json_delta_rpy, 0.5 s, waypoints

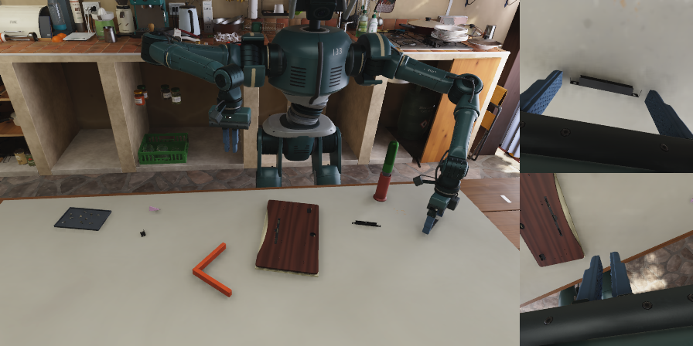R 370 -300 1035, 0 0 -100, -24 -97 0, 12. L 455 361 781, 0 0 -100, -66 75 0, 110. Base. Camera 1274 -316 1543, -83 10 -55, 10 99 2

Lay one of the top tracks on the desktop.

{"right": {"position": {"x": 0.1, "y": 0.0, "z": 0.0}, "rotation": {"roll": 0.1, "pitch": 0.2, "yaw": 0.0}}, "left": {"position": {"x": 0.1, "y": 1.5, "z": -11.5}}, "base": {"forward": 0.2, "left": 0.0, "turn_left": 0.0}}
